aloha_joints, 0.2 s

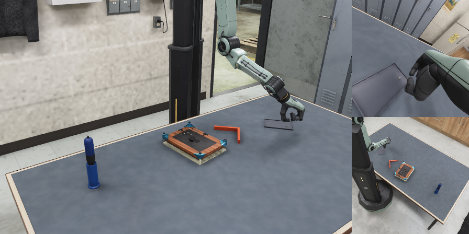R joints 27 3 72 40 -63 -75, 509 -70 44, 0 6 -100, 82 57 3, 0, tips 22 43 129, 24 70 131, 8 53 88, -14 49 79. Torso joints 842. Base. Camera 637 -1735 836, -38 81 -44, 90 43 1
[0.464, 0.053, 1.257, 0.696, -1.094, -1.311, 0.00, 0.022, 0.043, 0.129, 0.024, 0.070, 0.131, 0.008, 0.053, 0.088, -0.014, 0.049, 0.079, 0.842, 0.000, 0.000, 0.000]

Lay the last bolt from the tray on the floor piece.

[0.466, 0.102, 1.207, 0.710, -1.192, -1.441, 0.03, 0.022, 0.040, 0.129, 0.024, 0.072, 0.131, 0.008, 0.053, 0.090, -0.014, 0.049, 0.079, 0.842, 0.000, 0.000, 0.000]
